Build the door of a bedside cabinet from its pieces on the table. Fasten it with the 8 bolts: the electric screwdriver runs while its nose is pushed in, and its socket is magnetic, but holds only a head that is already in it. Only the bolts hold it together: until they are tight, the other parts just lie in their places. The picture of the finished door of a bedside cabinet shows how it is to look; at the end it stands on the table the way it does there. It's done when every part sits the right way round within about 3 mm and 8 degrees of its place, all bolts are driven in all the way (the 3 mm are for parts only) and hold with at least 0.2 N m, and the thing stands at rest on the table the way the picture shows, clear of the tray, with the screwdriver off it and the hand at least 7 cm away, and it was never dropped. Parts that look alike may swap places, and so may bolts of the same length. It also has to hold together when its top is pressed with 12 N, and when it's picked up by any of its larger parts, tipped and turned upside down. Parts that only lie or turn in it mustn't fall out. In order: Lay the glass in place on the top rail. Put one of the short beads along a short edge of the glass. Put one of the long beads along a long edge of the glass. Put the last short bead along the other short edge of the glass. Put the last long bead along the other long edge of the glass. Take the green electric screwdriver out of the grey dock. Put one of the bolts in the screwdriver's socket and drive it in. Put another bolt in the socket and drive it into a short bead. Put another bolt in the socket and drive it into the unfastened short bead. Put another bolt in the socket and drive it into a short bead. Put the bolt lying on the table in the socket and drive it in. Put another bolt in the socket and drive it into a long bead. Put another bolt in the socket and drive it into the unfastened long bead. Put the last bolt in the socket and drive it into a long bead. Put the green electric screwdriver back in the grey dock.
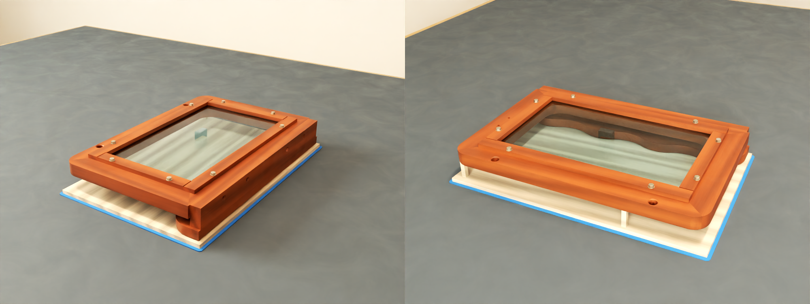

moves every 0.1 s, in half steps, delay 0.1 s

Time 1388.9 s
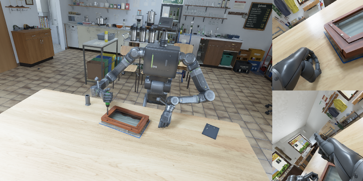C527 R476637500599493489487483402000t565595580i522541571m506536567r489534566l473536569e452647603 L557695491480598504529502596000t518460605i520447607m506455563r490458556l478458551e651647535

L502484500i500504498
Rr499502495 L500474498
L500470498t501495498i501505497
L500468498
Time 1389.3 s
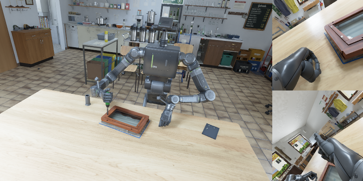C527 R476637500599493489487483402000t565595579i522541571m506536567r489534566l473536569e452647603 L557691491480598505529501596000t518459605i519447607m506455563r490457556l478458551e652646534

Rm500502494 L500474498i501505497
hold
hold
Ri501501496r500502495l500501497
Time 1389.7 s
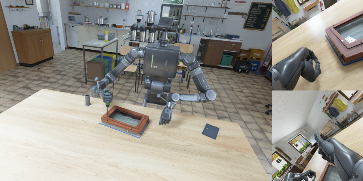C527 R476637500599493489488483402000t565595579i522541571m506536566r489534566l473535569e452647603 L557688491480598505529501596000t518459605i519447607m506455563r490457556l478458551e652645533

Rm499503494
hold
hold
hold
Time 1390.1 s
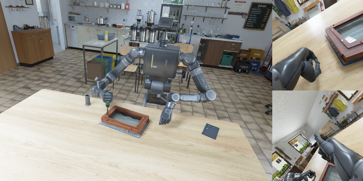C527 R476637500599493489488483402000t565595579i522541570m505536566r489533565l473535569e452647603 L557688491480598505529501596000t518459605i519447607m506455563r490457556l478458551e652645533

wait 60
Lt501496498
hold
hold
hold
hold
hold
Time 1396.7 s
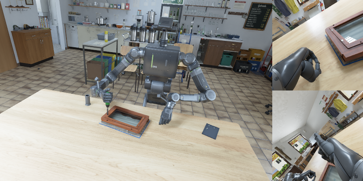C527 R476637500599493489487482402000t565595579i522541570m505536566r489533565l473535569e452647603 L557688491480598505529501596000t518459605i519447607m506455563r490457556l478458551e652645533

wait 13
Li501506496
hold
hold
hold
hold
hold
hold
hold
hold
hold
hold
hold
R500506498
R500496498 L502494496503502508500
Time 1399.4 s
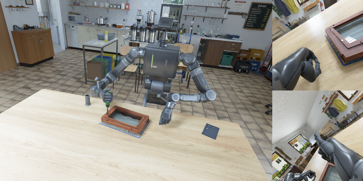C527 R476637500599493489487483402000t565595579i522541570m505536566r489533565l473535569e452647603 L557688491480598505529501596000t518459605i519447607m506455563r490457556l478458551e652645533

R502480500i500500496 L504492494507504519500e528482502
R510460503500498498500 L509488491510508527500
R522444504496496500500 L509488489512508533500
R556448504490490499500 L511484489513510537500
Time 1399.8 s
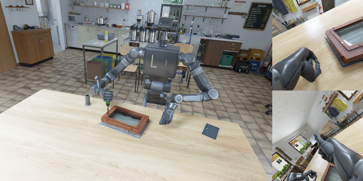C527 R477631500599492490489482402000t565595579i522540570m505536566r489533565l473535569e450646604 L557686490466593511533501594000t518459605i519447607m506455563r490457556l478458551e658641533

R590468504486484497500 L511486491515510537500
R612482502482478493500e538532471 L511484491515510537500
R614486502480478493500 L511486491515508537500
R614488502481478491500 L511486491517510537500
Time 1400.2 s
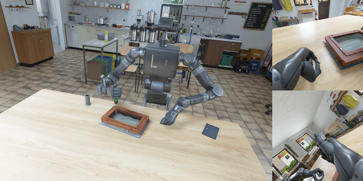C527 R496627501599488503500472404000t565595579i522540570m505536566r489533565l473535569e456651599 L558683489446581523539500592000t518459605i519447607m506455563r490457556l478458551e665635534

R612490504483478489500 L509486491517510537500
R602490505485480489500 L509486489516508533500
R588492504489482491500e542522467 L509490491514506527500
R578494503491484491500 L507492490514504523500
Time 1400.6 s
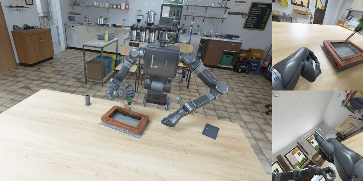C527 R516625502597481518510462408000t565595579i522540570m505536566r489533565l473535569e467657592 L559680487432564535545499589000t518459605i519447607m506455563r490457556l478458551e669627529

R588494506489482487500 L503490492516506527500
R604492507489480485500 L503488492518508531500
R616490508489478483500e571520459 L505488492518510535500
R614490506491478483500 L505488492518510535500
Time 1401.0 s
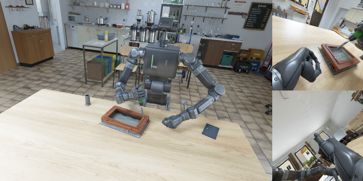C527 R534623504591474532518455413000t565595579i522540570m505536566r489533565l473535569e479661585 L560678486423546544549498587000t518459605i519447607m506455563r490457556l478458551e665636535

R600496503493482483500 L504490494516508529500
R586502502495484488500 L502490496515506521500
R562508500497488492500 L500494498509504513500
R540510499496492494500
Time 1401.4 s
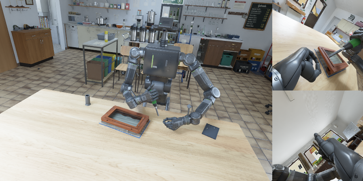C527 R552623505584467543523450417000t565595579i522540570m505536566r489533565l473535569e491663578 L560675485419529551553498585000t518459605i519447607m506455563r490457556l478458551e661642538

R520514497
R512512499
R506510498 Lt500496499
R504506500
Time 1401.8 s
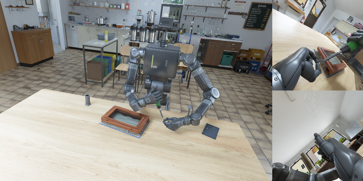C527 R555626504583465545523449417000t565595579i522540570m505535566r489533565l473535569e495663577 L560675485419528552553498585000t518459605i519447607m506455563r490457556l478458551e660642538

hold
hold
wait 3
R498498502498500500500
hold
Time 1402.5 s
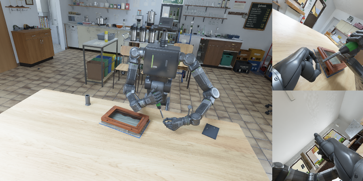C527 R555627504583465544523449417000t565595579i522540570m505535566r489533565l473535569e495664577 L560675485419528552553498585000t518459606i519447607m506455563r490457556l478458551e660642538

hold
R498496502
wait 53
Lt499496498
hold
hold
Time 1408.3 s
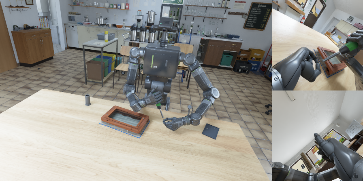C527 R555627504583465545523449417000t565595579i522540570m505535566r489533565l473535569e495663577 L560676485419528552553498585000t518459605i519447607m506455563r490457556l478458551e660642538

hold
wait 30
L496494502502508498500
L494490500506514494500
L492490499511522493500
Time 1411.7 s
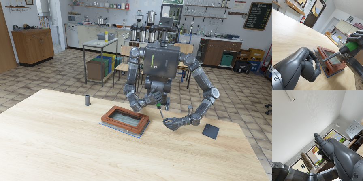C527 R555627504583465545523449417000t565595579i522540570m505535566r489533565l473535569e495664577 L560675485421528554556497583000t518459605i519447607m506455563r490457556l478458551e660641535

L494492500513524493500t500496499
L494492502510520495500
L496492504506514496500
L496492504
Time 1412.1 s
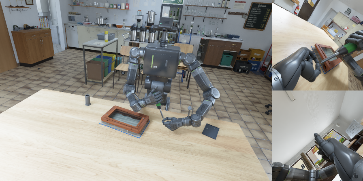C527 R555627504583465545523449417000t565595579i522540570m505535566r489533565l473535569e495664577 L560674486430527566566489574000t518459606i519447607m506455563r490457556l478458551e656639529

hold
L498494502
L498494504
L496494504500504498500
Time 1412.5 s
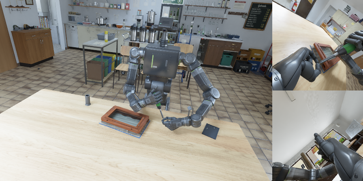C527 R555627504583465545523449417000t565595579i522540570m505535566r489533565l473535569e495664577 L559673486432527568568488573000t518459606i519447607m506455563r490457556l478458551e656639529

L496496504502506498500
L496496502504508498500
L496496500504510498500
L496496498504510496500
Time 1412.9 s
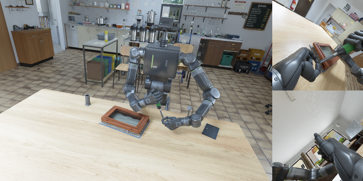C527 R555626504583465545523449417000t565595579i522540570m505535566r489533565l473535569e495663577 L559673486435526571570486570000t517459606i519447608m506455563r490457556l478458551e654639527

L496496498504510496500
L498496500504510496500
L500498502504510498500
L502498502504508498500
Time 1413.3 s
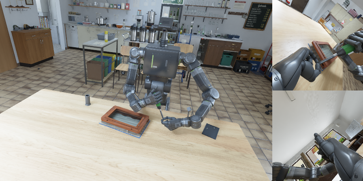C527 R555627504583465545523449417000t565595579i522540570m505535566r489533565l473535569e495663577 L559672486441525577575483564000t518459606i519447608m506455563r490457556l478458551e652638524

L502500504504508496500
L500500504502510496500e491490485
L498498506502510496500
L496496504502506498500
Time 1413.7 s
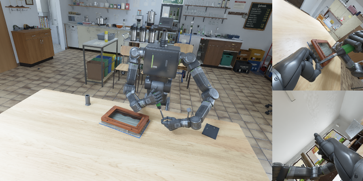C527 R555627504582465545523449417000t565595579i522540570m505535566r489533565l473535569e495663577 L560672487445524580578480559000t518459606i519447608m506455563r490457556l478458551e650637521

L496494502
L496496502
hold
L498498502
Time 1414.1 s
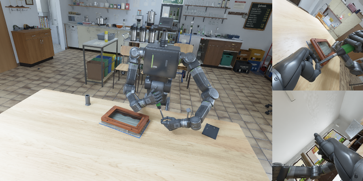C527 R555626504582465545523449417000t565595579i522540570m505535566r489533565l473535569e495663577 L559672487447524581579479558000t517459606i519447608m506455563r490457556l478458551e649636521

L500500500
L502504500
L502504500
L502504500
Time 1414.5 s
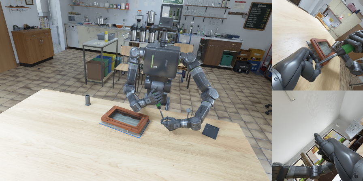C527 R555627504582465544523449417000t565595579i522540570m505535566r489533565l473535569e495663577 L560673486447524581579479558000t518459606i519447608m506455563r490457556l478458551e649637521

hold
hold
Lt500496498
hold
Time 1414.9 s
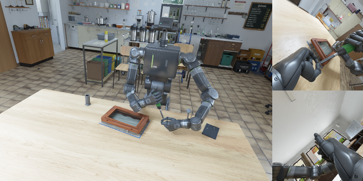C527 R555627504582465545523449417000t565595579i522540570m505535566r489533565l473535569e495663577 L560673486447524581579479558000t518459606i519447608m506455563r490457556l478458551e649637521

hold
hold
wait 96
Lt500498499i501503498
Lt500501500i500499500
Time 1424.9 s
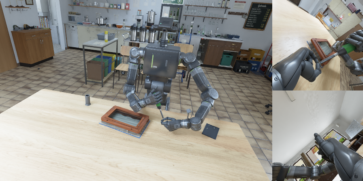C527 R555627504582465545523449417000t565595579i522540570m505535566r489533565l473535569e495663577 L560673486447524581579479558000t518459606i519447608m506455563r490457556l478458551e649637521

hold
Lt500502500i499498500
Lt500504500i499496500m500500501r500501501l500500501
Lt500507500i499494500m500501505r500503503l500501503
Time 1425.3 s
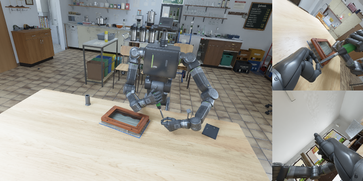C527 R555627504583465545523449417000t565595579i522540570m505535566r489533565l473535569e495663577 L560673486447524581579479558000t518461606i519444608m506455563r490457556l478458551e649637521

Li499495500m500501506r500502506l501503504
Lm500500506r500500505l501502505
Lm500500506r500500503l500501503
Lt499501500m500500505r500500502l500500502
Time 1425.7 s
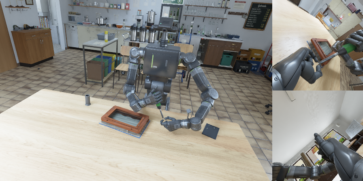C527 R555627504583465545523449417000t565595579i522540570m505535566r489533565l473535569e495663577 L560673486447524581579479558004t518467606i518439608m507456570r490459562l479461556e649637521

Lm500501504r500500502l500500502
Lm500500502r500500502
R494488506 L502498498r500500502l500500502
R483478509 L507496490r500500502l500500502
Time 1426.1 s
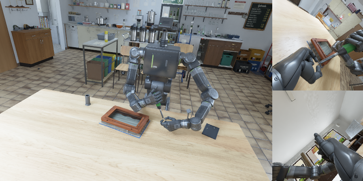C527 R555626504583465545523449417000t565595579i522540570m505535566r489533565l473535569e495663577 L560673486447524581579479558005t517467606i518439608m507457574r490459564l479461558e649637521

R463474517500506506500e458500521 L509494485
R438478524501514514500 L509492485r500501501
R414486532505522520500 L505494490
R397492537508526523500
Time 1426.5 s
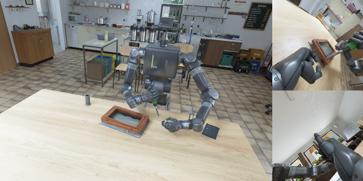C527 R543623508589472535519453414000t565595579i522540570m505535566r489533565l473535569e485663584 L562673483447524581579479558005t517467606i518439608m507457574r490460566l478461559e648636519

R393496543512528523500
R393498545514530523500
R393500547517530521500e414460606
R391500547519528519500
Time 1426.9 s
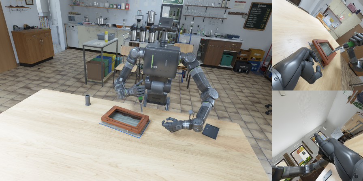C527 R522624515598484514507465407000t565595579i522540570m505535565r489533565l473535569e468658604 L562672483447524581579479558005t517467606i518439608m507457574r490460566l478461559e648636519

R391498545521528515500
R393496541521526511500
R405502534519524509500e458444585
R420512527518520507500
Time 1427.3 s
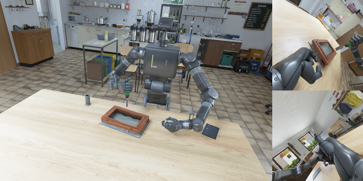C527 R504624521599490497495477403000t565595579i522540570m505535565r489533565l473535569e457648623 L562672483447524581579479558005t517467606i518439608m507457574r490460566l478461559e648636519

R443522518512514505500
R465528512508508501500
R486526505504504500500
R496522502
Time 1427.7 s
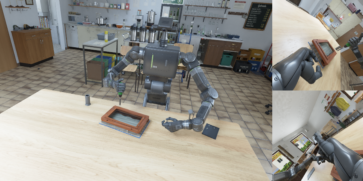C527 R496630524599492489488483402000t565595579i522540570m505535565r489533565l473535569e456644630 L562672483447524581579479558005t517467606i518439608m507457574r490460566l478461559e648636519

R500516498
R502512498
hold
hold
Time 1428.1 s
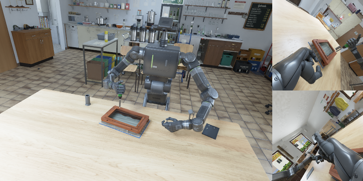C527 R496632524599492489488483402000t565595579i522540570m505535565r489533565l473535569e458646630 L562672483447524581579479558005t517467606i518439608m507457574r490460566l478461559e648636519

hold
hold
hold
hold
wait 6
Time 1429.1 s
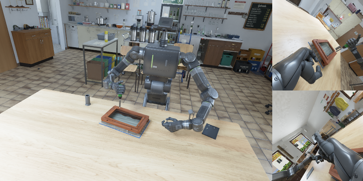C527 R496632524599492489488483402000t565595579i522540570m505535565r489533565l473535569e458645630 L562672483447524581579479558005t517467606i518439608m507457574r490460566l478461559e648636519

hold
hold
hold
hold
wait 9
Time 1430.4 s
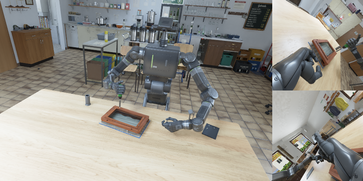C527 R496632524599492489488483402000t565595579i522540570m505535565r489533565l473535569e458645630 L562672483447524581579479558005t517467606i518439608m507457574r490460566l478461559e648636519

hold
hold
hold
hold
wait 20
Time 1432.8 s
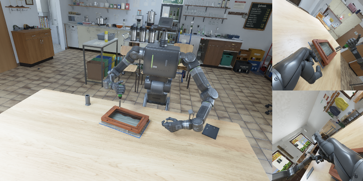C527 R496632524599492489488483402000t565595579i522540570m505535565r489533565l473535569e458645630 L562672483447524581579479558005t517467606i518439608m507457574r490460566l478461559e648636519

hold
hold
hold
hold
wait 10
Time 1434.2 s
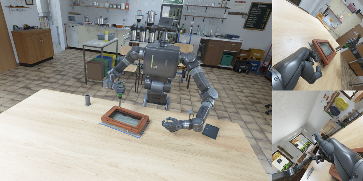C527 R496632524599492489488483402000t565595579i522540570m505535565r489533565l473535569e458645630 L562672483447524581579479558005t517467606i518439608m507457574r490460566l478461559e648636519

hold
hold
hold
hold
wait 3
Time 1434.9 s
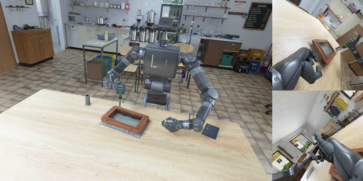C527 R496632524599492489488483402000t565595579i522540570m505535565r489533565l473535569e458645630 L562672483447524581579479558005t517467606i518439608m507457574r490460566l478461559e648636519

hold
hold
hold
hold
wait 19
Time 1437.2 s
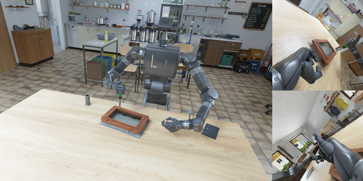C527 R496632524599492489488483402000t565595579i522540570m505535565r489533565l473535569e458645630 L562672483447524581579479558005t517467606i518439608m507457574r490460566l478461559e648636519

hold
hold
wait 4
R502498500 L502498500
R504502500 L516498503496500498500
